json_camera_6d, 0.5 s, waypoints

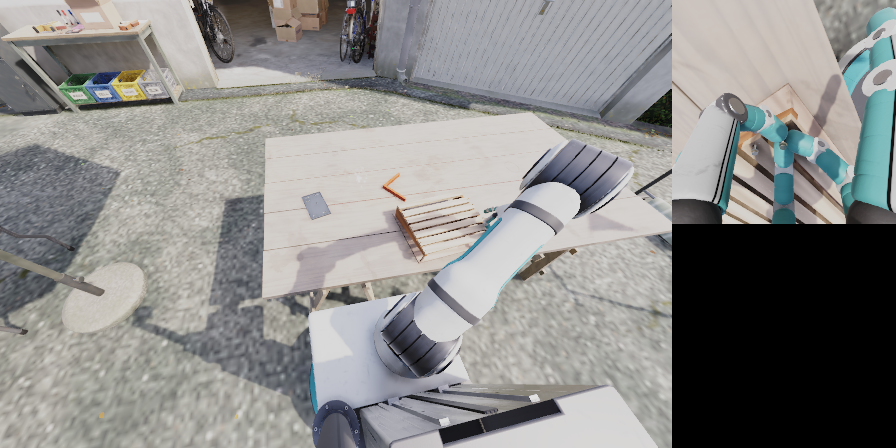R 622 33 876, 0 58 82, -97 21 -15, 1, tips 0 -9 131, 98 -32 141, 5 7 131, -5 7 131, -97 -31 141. Base. Head -11 55. Camera 1573, 0 -58 -82
{"arm": {"position": [0.622, 0.033, 0.876], "rotation": [0.261, 0.787, -0.559, -0.965, 0.212, -0.151], "gripper": 0.001, "thumb": [0.000, -0.009, 0.131], "index": [0.098, -0.032, 0.141], "middle": [0.005, 0.007, 0.131], "ring": [-0.005, 0.007, 0.131], "little": [-0.097, -0.031, 0.141]}, "base": [0.000, 0.000, 0.000], "head": [-0.185, 0.954]}

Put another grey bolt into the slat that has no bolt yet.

{"arm": {"position": [0.620, 0.036, 0.881], "rotation": [0.260, 0.787, -0.559, -0.965, 0.212, -0.151], "gripper": 0.000, "thumb": [0.000, -0.008, 0.131], "index": [0.098, -0.032, 0.141], "middle": [0.004, 0.006, 0.131], "ring": [-0.004, 0.007, 0.131], "little": [-0.097, -0.031, 0.141]}, "base": [0.000, 0.000, 0.000], "head": [-0.186, 0.954]}
